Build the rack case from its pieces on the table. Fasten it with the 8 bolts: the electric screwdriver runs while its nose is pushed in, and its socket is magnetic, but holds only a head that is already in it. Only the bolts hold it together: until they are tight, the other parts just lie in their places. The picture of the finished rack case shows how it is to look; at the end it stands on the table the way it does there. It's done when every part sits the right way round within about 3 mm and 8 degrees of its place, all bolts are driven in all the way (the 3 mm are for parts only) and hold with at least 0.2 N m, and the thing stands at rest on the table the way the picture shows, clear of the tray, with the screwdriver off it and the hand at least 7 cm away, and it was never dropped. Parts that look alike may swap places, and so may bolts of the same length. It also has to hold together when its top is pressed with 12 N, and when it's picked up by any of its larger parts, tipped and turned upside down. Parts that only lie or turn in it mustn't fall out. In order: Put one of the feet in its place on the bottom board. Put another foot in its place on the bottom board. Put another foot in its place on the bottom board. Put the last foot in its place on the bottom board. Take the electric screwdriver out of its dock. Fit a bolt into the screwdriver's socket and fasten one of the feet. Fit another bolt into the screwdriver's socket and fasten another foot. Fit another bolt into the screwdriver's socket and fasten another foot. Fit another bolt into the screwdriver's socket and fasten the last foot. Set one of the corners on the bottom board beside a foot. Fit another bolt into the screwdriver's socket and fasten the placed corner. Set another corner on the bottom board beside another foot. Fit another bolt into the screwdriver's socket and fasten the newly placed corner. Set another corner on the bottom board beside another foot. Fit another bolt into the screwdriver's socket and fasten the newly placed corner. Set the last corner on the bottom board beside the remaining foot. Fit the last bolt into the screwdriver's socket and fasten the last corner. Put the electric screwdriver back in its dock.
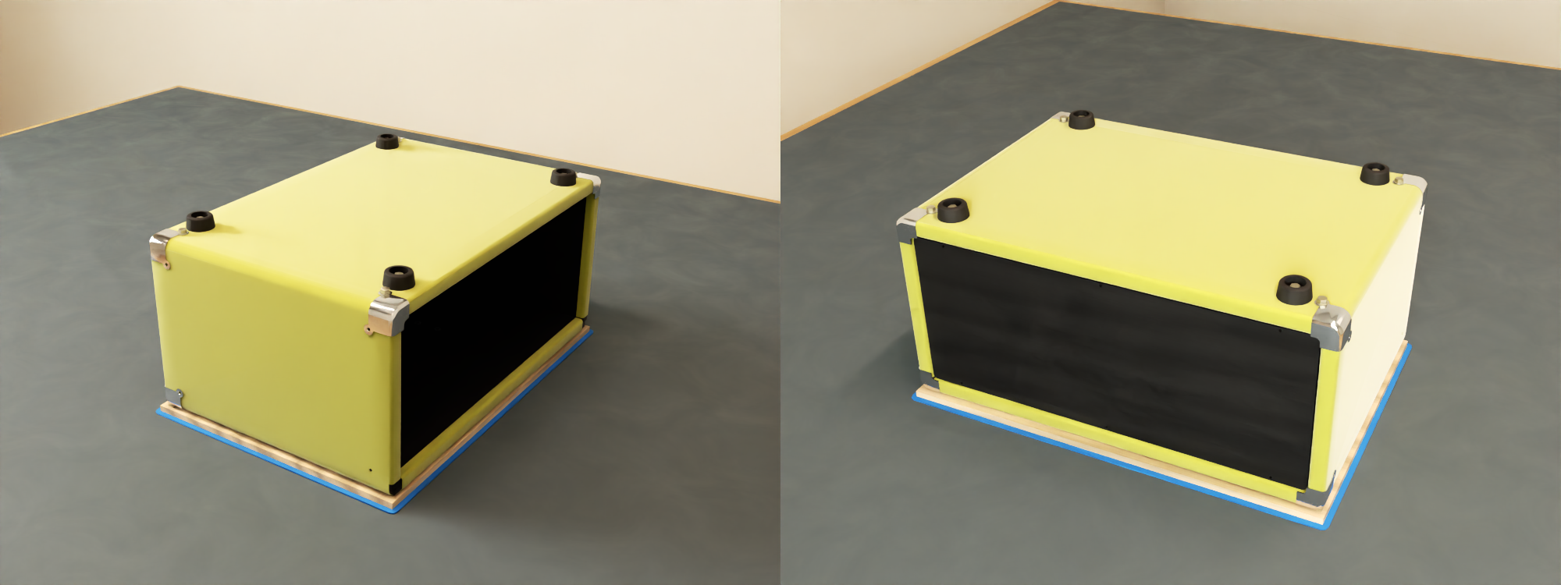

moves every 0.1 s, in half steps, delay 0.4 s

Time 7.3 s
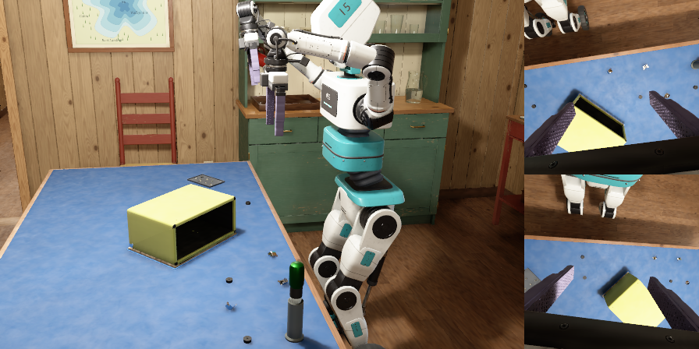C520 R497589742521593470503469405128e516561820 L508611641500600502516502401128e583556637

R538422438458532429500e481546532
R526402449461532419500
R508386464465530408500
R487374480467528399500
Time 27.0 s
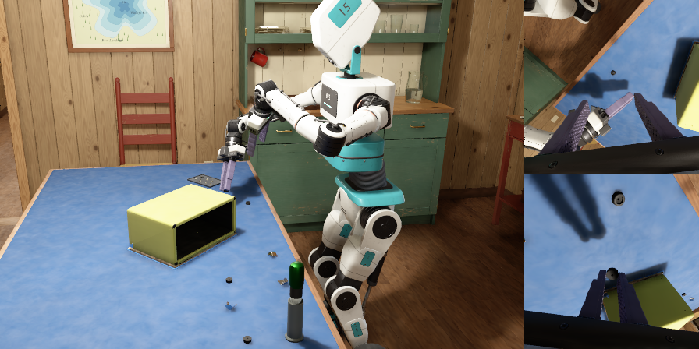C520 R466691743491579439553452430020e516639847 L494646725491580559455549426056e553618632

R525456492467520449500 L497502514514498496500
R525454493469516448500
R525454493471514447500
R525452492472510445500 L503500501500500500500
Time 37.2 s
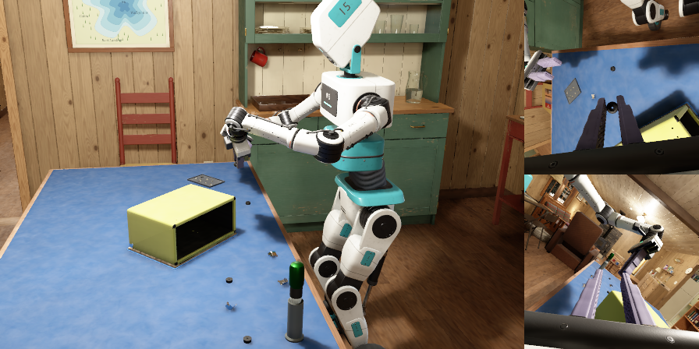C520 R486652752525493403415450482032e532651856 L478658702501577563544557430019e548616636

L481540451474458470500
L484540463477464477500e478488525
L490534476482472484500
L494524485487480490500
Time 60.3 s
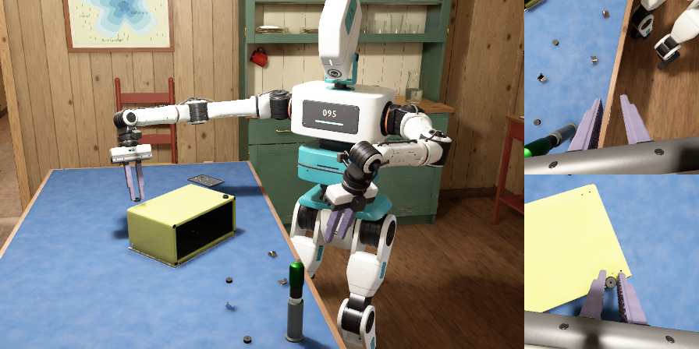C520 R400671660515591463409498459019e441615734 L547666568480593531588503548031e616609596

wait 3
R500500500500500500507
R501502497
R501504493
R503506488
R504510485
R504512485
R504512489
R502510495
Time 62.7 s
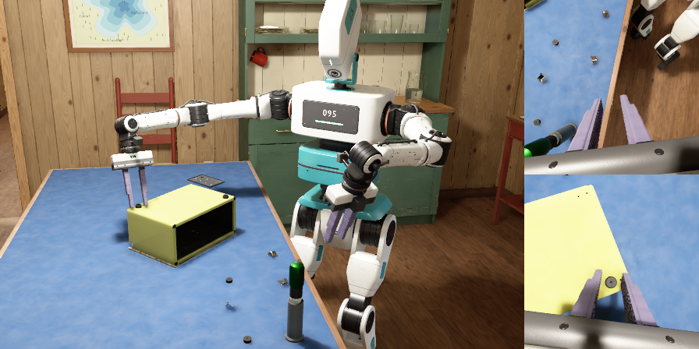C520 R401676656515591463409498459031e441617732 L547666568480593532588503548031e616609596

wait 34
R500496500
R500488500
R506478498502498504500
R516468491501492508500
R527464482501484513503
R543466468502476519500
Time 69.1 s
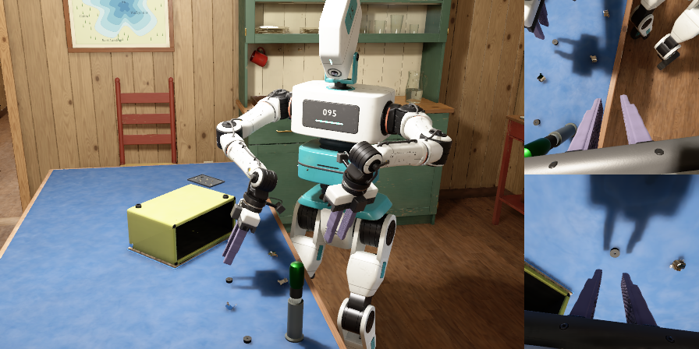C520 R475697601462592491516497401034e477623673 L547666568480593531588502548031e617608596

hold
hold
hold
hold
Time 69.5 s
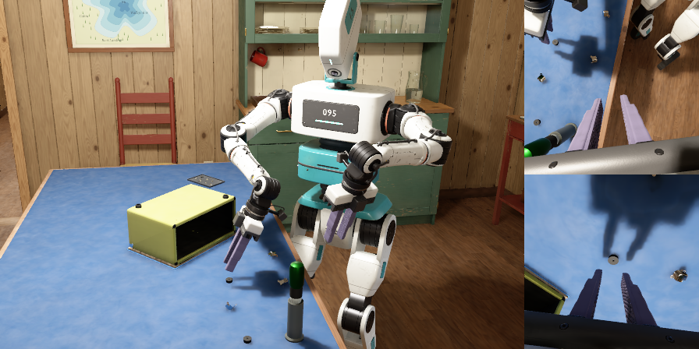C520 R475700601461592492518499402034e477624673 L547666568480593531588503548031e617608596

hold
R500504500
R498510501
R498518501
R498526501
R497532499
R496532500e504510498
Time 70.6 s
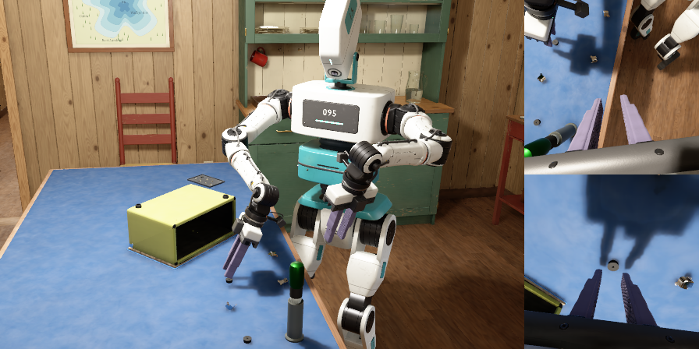C520 R475707601461592492518499402034e479627673 L547666568480593531588503548031e617608596

hold
R498502501
R498500501498500501495
hold
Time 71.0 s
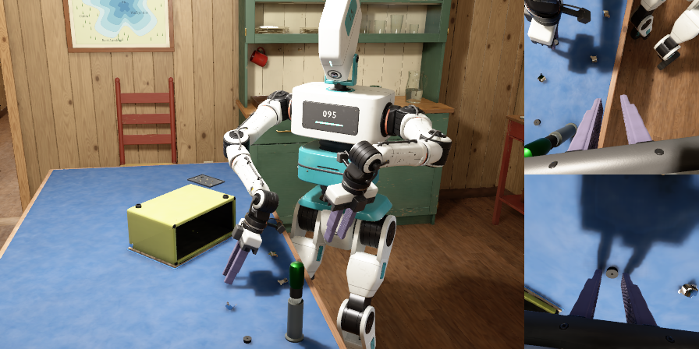C520 R475711601461592492518499402034e480629672 L547666568480593531588503548031e616609596

R500500500500500500495
R502500499500500500495
hold
R500500500
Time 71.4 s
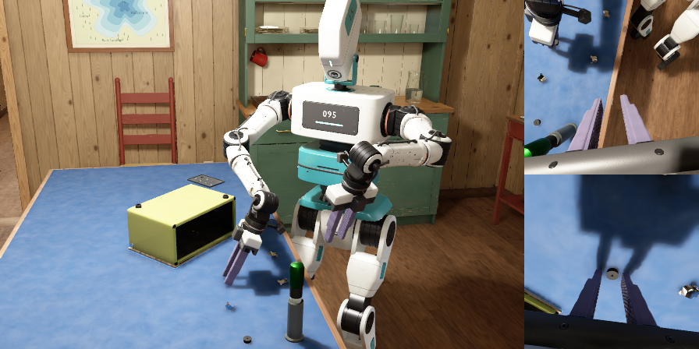C520 R474711601461592491518498402029e480629673 L547666568480593531588503548031e616609596

R500500500500500500495
R500500500500500500495
R500500500500500500495
hold
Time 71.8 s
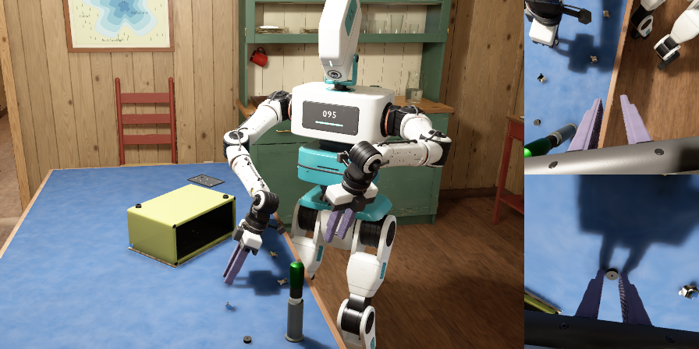C520 R475711601461592491518498402024e480629673 L547666568480593532588503548031e616609596

R500500500500500500495
R500500500500500500504
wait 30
R500498500 L497500503
R500490500499500498500 L490498513504504505500
R502478504498502496500 L481496526508508509500
R505466511493506490500 L468494542513514516500
R508456518489512481500 L455492561517518525500
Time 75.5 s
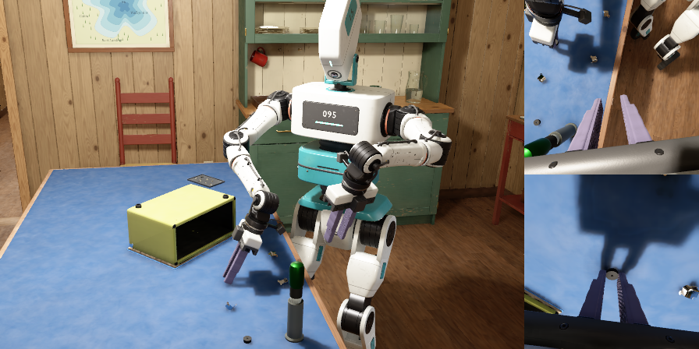C520 R475711601461592491518498402020e480629673 L547666568480593531588503548031e616609596

R515446529482518469500 L442488577522524532500
R522442536477522458500e415480576 L436486584526526539500
R524444540476526449500 L433484588526526545500
R526444539477530442500 L435482587527526547500
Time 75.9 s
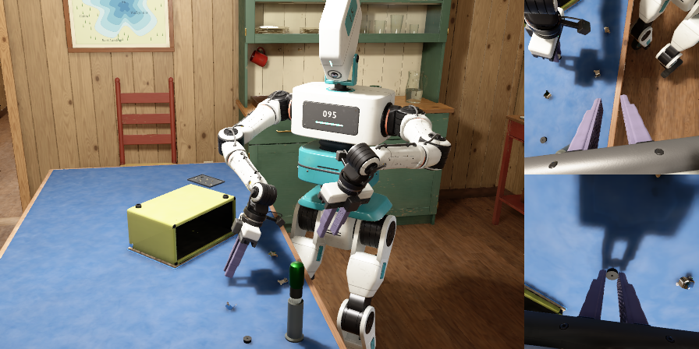C520 R475704603468594488513492401020e472626677 L539665578472586542591510540031e616612596

R527446538480530439500 L436482584527524552500
R525446537485530439500 L436480584526520554500e487558514
R525448537490528437500 L440480583525518557500
R525446537492526436500 L442480582525516557500
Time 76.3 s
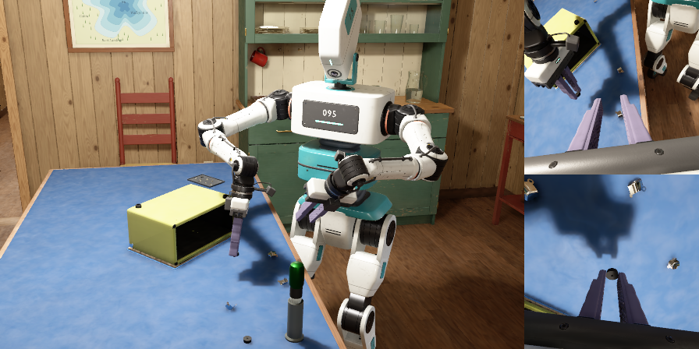C520 R480692612499596473487473404020e454624696 L524660598459565564591533525031e614622598

R523446538496526434500 L441480580523512558500
R523442538499524433500 L444478577523506558500
R523440538503520431500 L453480568520504552500e476562536
R524436540506516432500e495510559 L463484555516502543500
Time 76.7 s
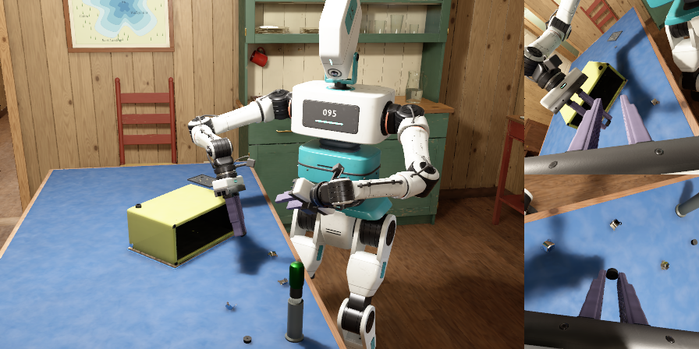C520 R486680620534585461455478413020e446627716 L510654617449531580573565522031e610636603

R522432541510514432500 L473490538511500530500
R521430543511510434500 L484494522505500517500
R518436542510506441500 L494498511503500507500
R514446538510504452500
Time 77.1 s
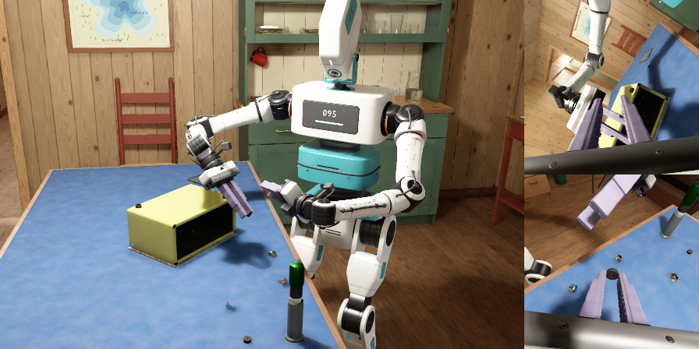C520 R491667629565561454438508422020e444631731 L499649632446498584544584530031e604649610

R512462528509500466500 L500500500
R507476517506500478500
R503490507502500490500
hold
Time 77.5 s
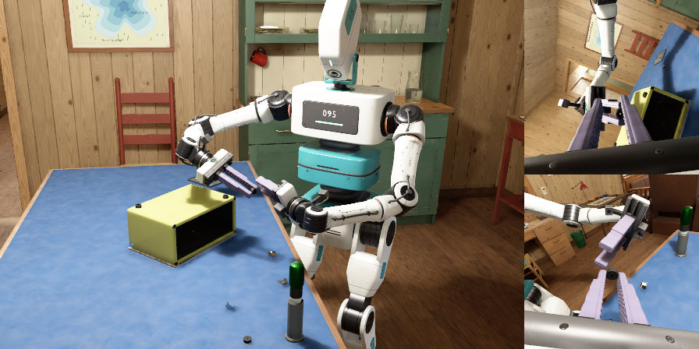C520 R494653638582532453443540428020e445632741 L497648636447491584537587533031e602652613

hold
hold
hold
hold
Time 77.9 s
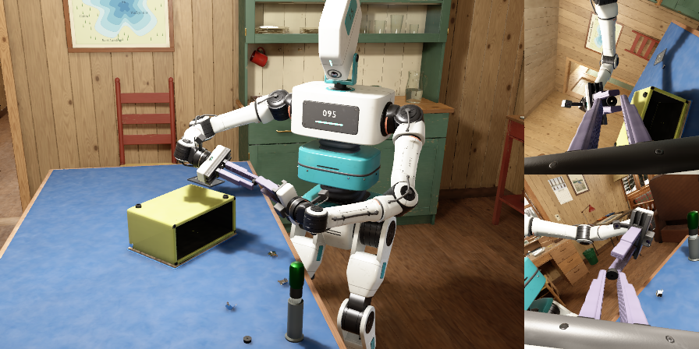C520 R495650641585525454448548429020e445633743 L497647635447491584537587533031e602652613

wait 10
L497500503
L495498509500502500500
L493496514499504498500
L491496515499504498500
L490498517499504498500
L492498517
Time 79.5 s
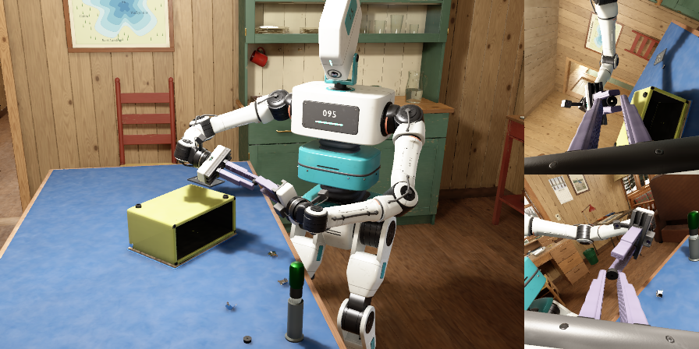C520 R495650641585525454448548429020e445633743 L497647636447491584538587533031e601652613

L493498514498502501500
L495498509
L497500503500500500500
hold
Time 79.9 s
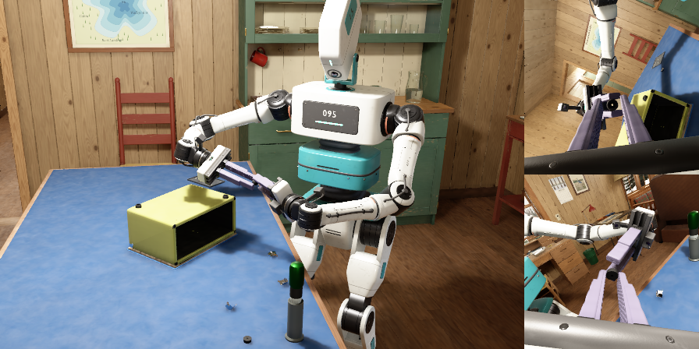C520 R495650641585525454448548429020e445633743 L495647640449492586540586531031e599652613

hold
L500500500500500500495
hold
L500500500500500500495
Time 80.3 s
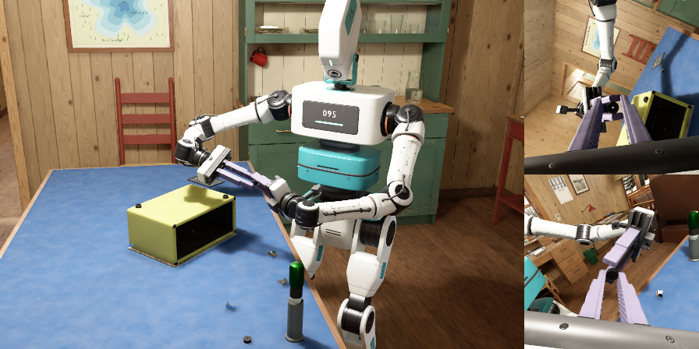C520 R495650641585525454448548429020e445633743 L494647641450493586539587531031e598652614

hold
L500500500500500500495
hold
L500500500500500500495
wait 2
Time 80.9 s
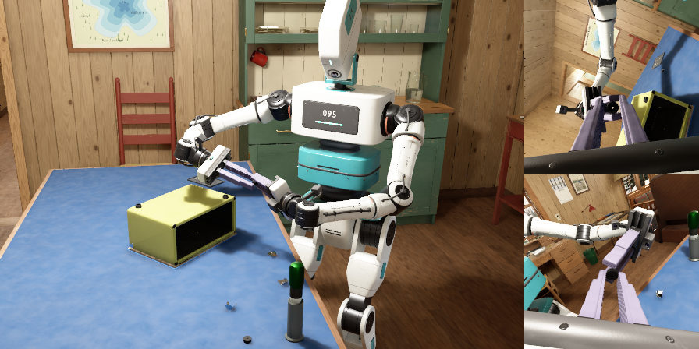C520 R495650641585525454448548429020e445633743 L494647641450493586539587531021e598652614

hold
L499498498500500500495
hold
L500500500500500500504
L500500500
R500500500500500500515
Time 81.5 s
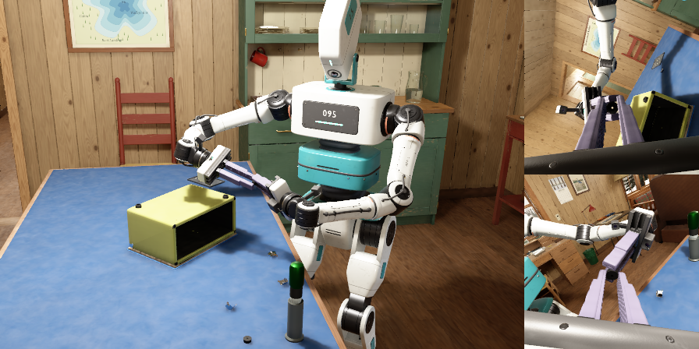C520 R495650641585525454448548429020e445633743 L494647641450493586540587530020e598652614

R500500500500500500512
hold
hold
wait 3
R500500500
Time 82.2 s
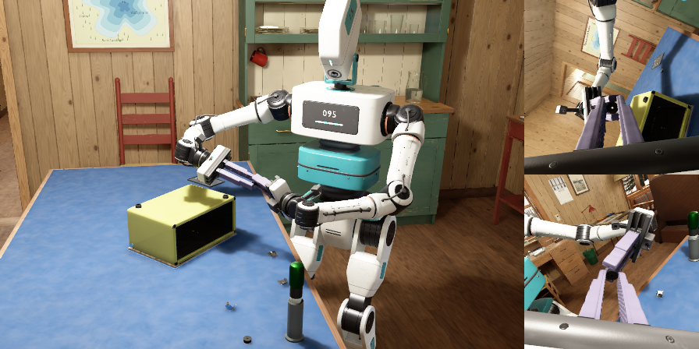C520 R495650641585525454448548429032e445633743 L494647641450493586540587530019e598651614

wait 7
R494498502
R487496506
R477494512 L503500497
R465490520 L505500491
R459488522 L507496486
R459488520 L510492483
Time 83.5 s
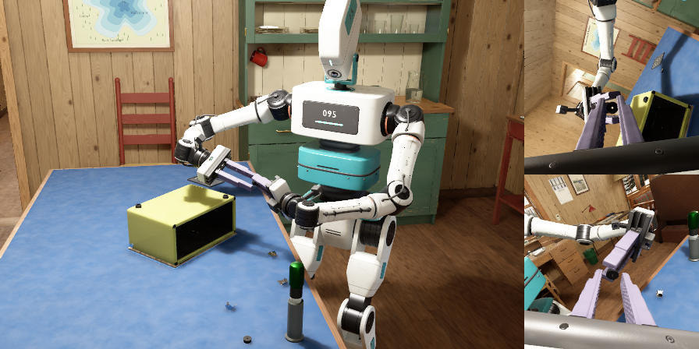C520 R495650641585525454448548429032e445633743 L494647641450493586540587530019e598651614

R466490517 L511486480
R477494512 L510478483
R488496507 L507476491
L503480497
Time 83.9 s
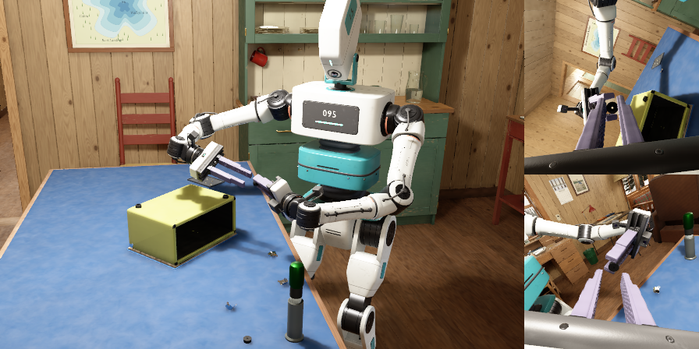C520 R487648645585525454448548429032e445630746 L495646639450493586540587530019e599651613

L501486497
hold
hold
hold
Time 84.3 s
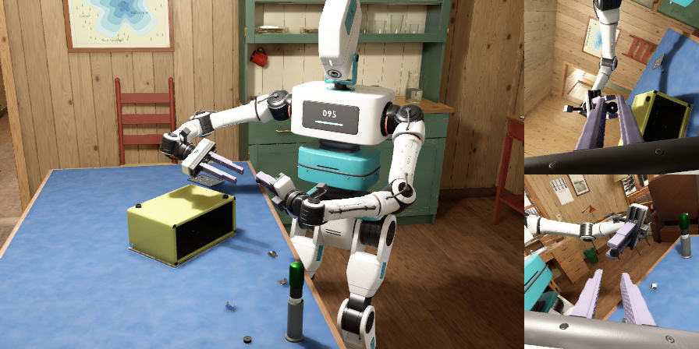C520 R482646647585525454448547429032e445630747 L497642636450493586540587530019e600649611

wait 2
L499500503 B500500497
R494500507500502500500 L494500507500502500500 B500500488
R486500517500504500500 L485500515500504500500 B500500475
R478500529500508500500 L476500526500508500500 B500500463
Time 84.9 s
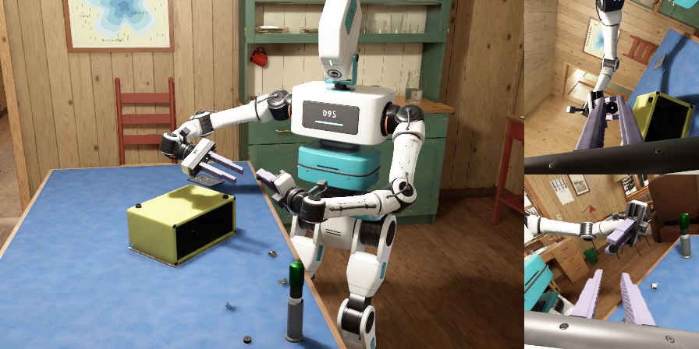C520 R482646647585525454448548429032e445630747 L497640636450493586540587530019e600649611

R478500536500510500500 L471500530500510500500 B500500452
R481500537500510500500 L474500531500510500500 B500500443
R484500533500508500500 L480500528500508500500 B500500436
R489500529500508500500 L484500524500506500500 B500500430
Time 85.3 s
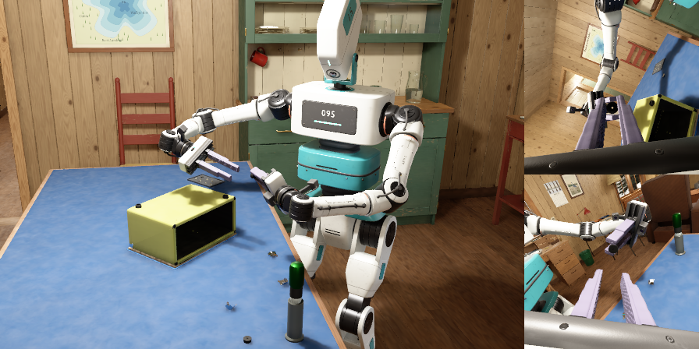C520 R475646658580525445441548435032e448628761 L489641645459492591543587526019e588648611

R492500523500506500500 L487500521498506501500 B500500426
R496498517500504500500 L493500518 B500500425
R498500512 L496500511499502498500 B500500426
Re501490502 B500500428
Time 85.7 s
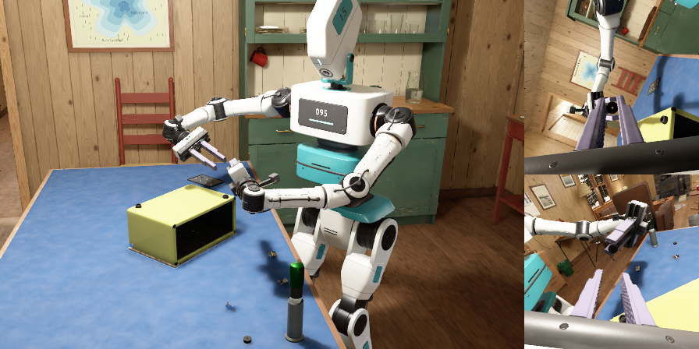C520 R464647686563525426426548453032e462622794 L473641670484492598548587515019e560645616

R500500496 L500500496500498500500 B500500432
R500500489500498500500 L502500490500496500500 B500500439
R500502480500494500500 L503500481500494500500 B500500447
R499500472500492500500 L503500472500494500500 B500500457
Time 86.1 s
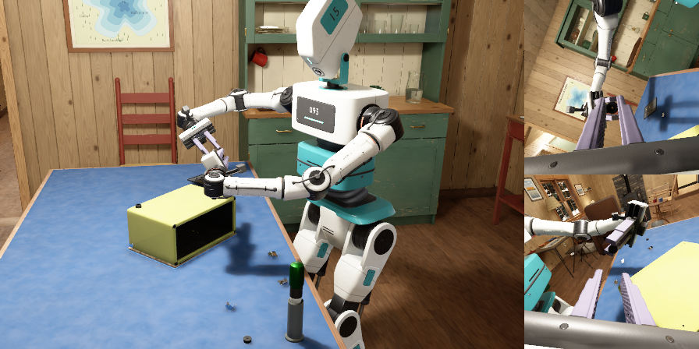C520 R460646715542525413416548473032e485619820 L465640697509492599550586502019e535643625

R496500467500492500500 L504500468500492500500e520510465 B500500468
R497500462500492500500 L502500464503490501500 B500500481
R498500460500490500500 L504500459502490499500 B500500492
R498500460500490500500 L504500459500490500500
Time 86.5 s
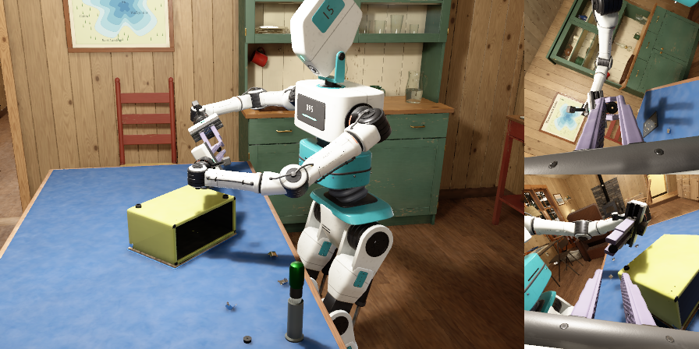C520 R461646731531525408413547484032e500622831 L464641712522493597550586495019e523645629

R496500467500492500500 L502500469500494500500
R498498481 L502500484500496500500
R499500492500498500500 L501500493
hold
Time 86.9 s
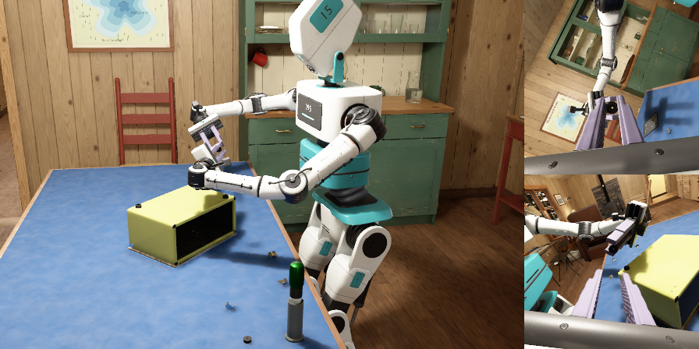C520 R460647726534525409414547481032e497628827 L464641708518493598550587497019e526648623

hold
hold
hold
hold
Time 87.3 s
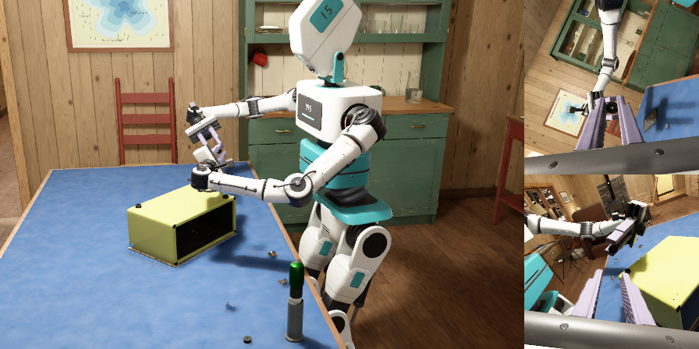C520 R460646723536525410415548479032e495629824 L464641705516493598550587498019e528649621

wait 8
L498502494497500499500
L493506483493498494500
L486512467486496487500
L478520449476494480500
L469524433467492473500
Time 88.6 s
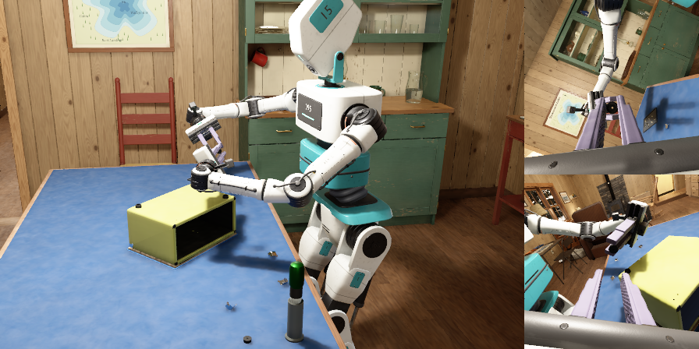C520 R460646724536525410415548479032e495629824 L464641705516493598550586498019e527648621

L464526417460488467500
L463530409456482464500
L461530406455478463500
L461528406455474463500
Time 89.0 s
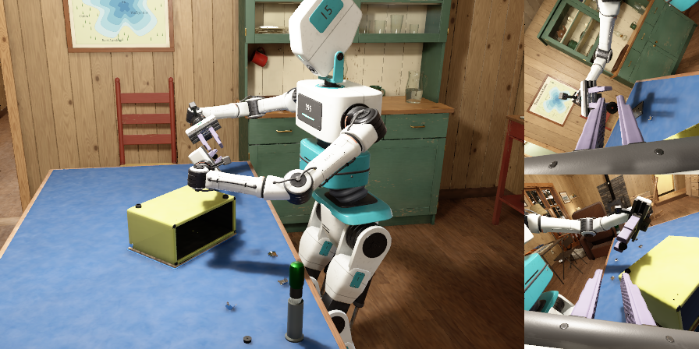C520 R460646723536525410415548479032e495629824 L459645694512508599563576486019e526642616

L461526406455472463500
L464528407456468464500
L463528409455464467500
L464530413457460471500e491448500
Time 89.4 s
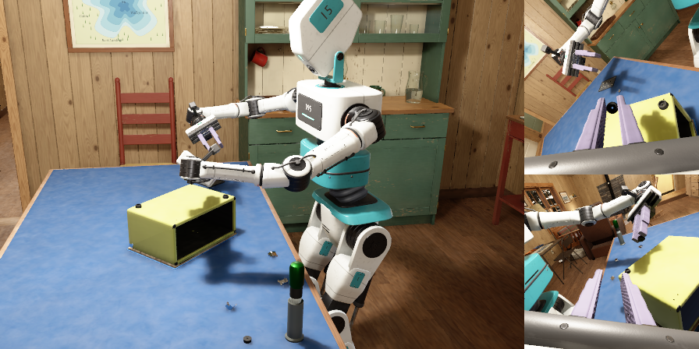C520 R460646723536525410415548479032e495629824 L450653673503538593584549477019e524629610

Re500500500 L464532417458458473500
L468536422460454474500e497468497
L472540429462452477500
L475536437464454483500
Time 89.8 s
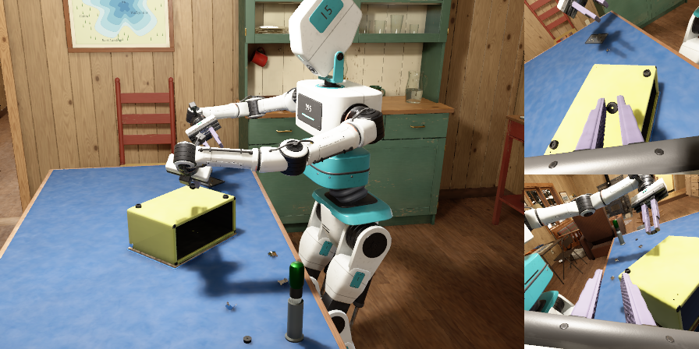C520 R460646723536525410415548479032e495628824 L442661651494566575598519491019e521617610

L481540451468458488500
L488536466476466491500
L491526480484478494500
L496516491492488497500
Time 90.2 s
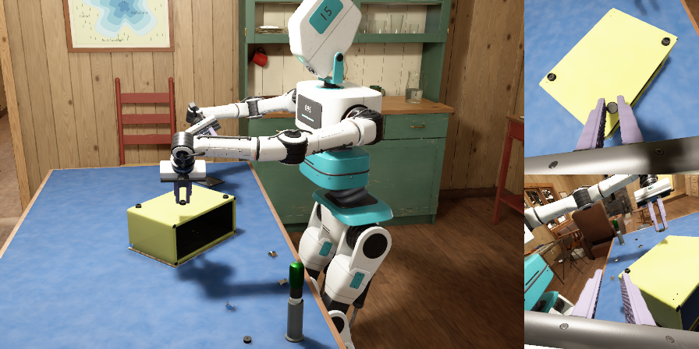C520 R460646723536525410415548479032e495630824 L436669634486586550597503523019e521611610

L499506498497494499500
hold
L500500500
hold
